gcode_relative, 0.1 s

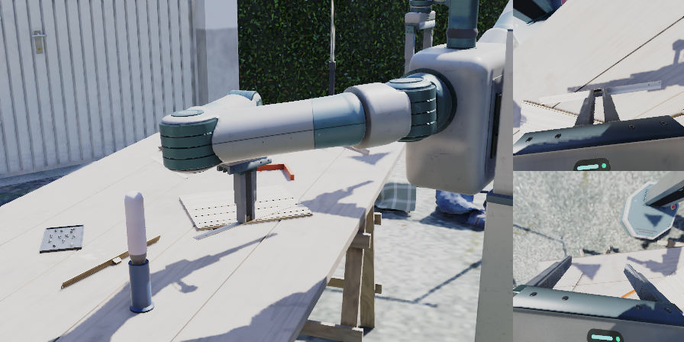R 352 -528 329, 0 0 -100, 0 100 0, 128. L 443 268 74, 0 0 -100, 20 98 0, 17. Base. Camera -403 1419 618, 55 -78 -29, -82 -57 -2

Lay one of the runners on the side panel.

T2 G91 G1 X1.7 Y-2.2 Z-0.3 A0.0 B0.0 C1.3 S0.1
